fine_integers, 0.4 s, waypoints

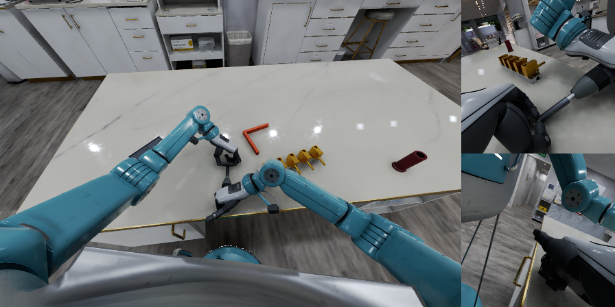R 287 46 -2, -36 18 -92, -4 98 21, 0, tips 65 95 79, 22 32 67, 5 29 65. L 468 50 -5, -45 -3 -89, -9 100 0, 1, tips 18 -36 105, 18 -59 106, 7 -43 73. Base. Camera 163 7 533, 57 6 -82, 10 -100 0
28708,4607,-194,1157,-27675,-2834,0,6489,9546,7948,2189,3179,6692,491,2873,6471,46775,4973,-497,1157,-26716,207,55,1799,-3569,10466,1843,-5923,10611,654,-4325,7318,0,0,0

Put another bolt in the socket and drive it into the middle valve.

26602,4511,1877,1127,-27583,-2836,0,6408,9594,7948,2180,3583,6029,529,3505,5663,46734,4975,2348,1162,-26711,204,926,1722,-3095,10641,1731,-6367,10784,654,-4325,7418,-1,2,2
